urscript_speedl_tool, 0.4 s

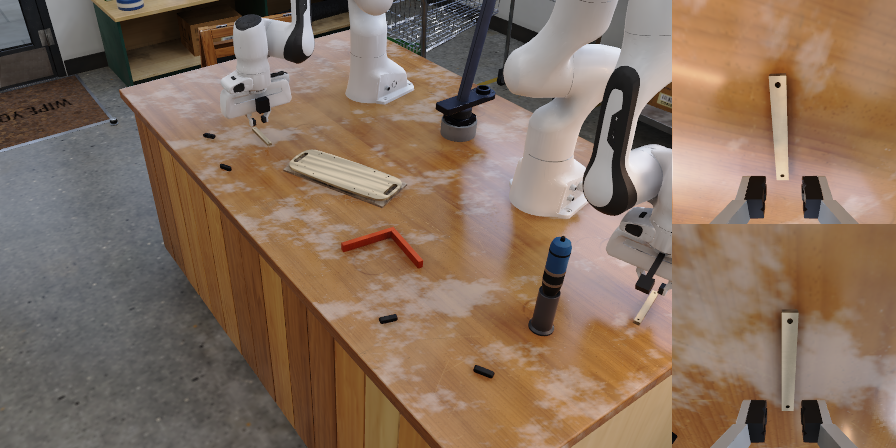R -233 859 1622, 0 100 0, 86 0 51, 23. L 600 859 924, 0 100 0, -75 0 66, 23. Camera 917, -1 60 80, 100 2 0

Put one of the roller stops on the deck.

speedl(in_tool([-0.002, 0.006, 0.049, 0.00, 0.00, 0.00]), a=5) # right
rq_move(183) # right
speedl(in_tool([0.000, 0.000, 0.000, 0.00, 0.00, 0.00]), a=5) # left
rq_move(180) # left
